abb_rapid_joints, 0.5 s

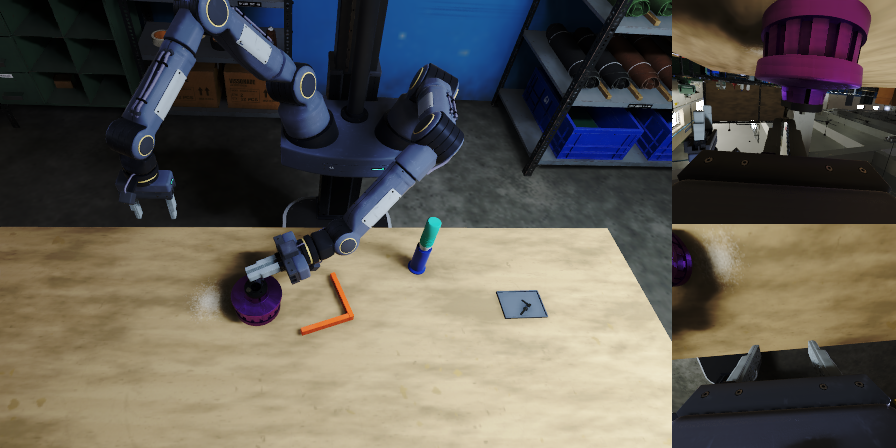R joints 34 27 -1 80 -18 62 -28, 435 -518 152, 0 0 -100, 0 -100 0, 68. L joints -18 81 16 69 111 32 18, 583 -286 118, 34 -92 -17, 94 35 -1, 8. Torso joints 480. Base. Camera 1146 -197 987, -63 10 -77, 5 100 8
T_ROB_R: MoveAbsJ [34.4,27.4,-0.6,79.9,-18.2,61.8,-27.7], vmax, fine, tool0;
T_ROB_R: g_MoveTo 68.2;
T_ROB_L: MoveAbsJ [-17.5,80.7,15.8,68.5,111.2,31.9,17.8], vmax, fine, tool0;
T_ROB_L: g_MoveTo 7.6;
Set_torso [480.1];
Set_base [0.0,0.0,0.0];

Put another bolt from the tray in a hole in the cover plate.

T_ROB_R: MoveAbsJ [34.4,27.4,-0.6,80.0,-18.1,61.7,-27.7], vmax, fine, tool0;
T_ROB_L: MoveAbsJ [-17.9,81.7,14.5,68.1,111.9,33.1,17.6], vmax, fine, tool0;
T_ROB_L: g_MoveTo 0.0;
Set_base [0.0,0.1,0.0];
